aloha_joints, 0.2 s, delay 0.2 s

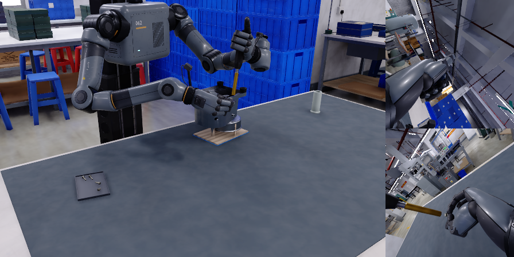R joints 6 31 -21 114 23 -33 100, 629 -127 219, 42 88 -23, 87 -46 -18, 0, tips 17 39 107, 24 51 109, 6 44 68, -13 42 60. L joints 45 8 -10 75 129 -62 17, 579 -100 446, -64 -65 40, -76 59 -26, 0, tips 70 -94 79, 24 -33 68, 6 -31 61, -12 -30 57. Torso joints 658. Base. Camera 1235 -1138 613, -56 73 -39, 79 61 0
[0.791, 0.134, -0.171, 1.302, 2.258, -1.088, 0.304, 0.00, 0.070, -0.094, 0.079, 0.024, -0.033, 0.068, 0.006, -0.031, 0.061, -0.012, -0.030, 0.057, 0.107, 0.539, -0.359, 1.984, 0.397, -0.579, 1.743, 0.00, 0.017, 0.039, 0.107, 0.024, 0.051, 0.109, 0.006, 0.044, 0.068, -0.013, 0.042, 0.060, 0.658, 0.000, 0.000, 0.000]

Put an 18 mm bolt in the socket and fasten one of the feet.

[0.791, 0.135, -0.172, 1.304, 2.257, -1.088, 0.304, 0.00, 0.067, -0.095, 0.079, 0.024, -0.035, 0.063, 0.006, -0.034, 0.058, -0.012, -0.032, 0.054, 0.124, 0.521, -0.361, 1.997, 0.377, -0.613, 1.756, 0.00, 0.018, 0.041, 0.107, 0.024, 0.048, 0.107, 0.006, 0.044, 0.068, -0.013, 0.041, 0.061, 0.658, 0.000, 0.000, 0.000]
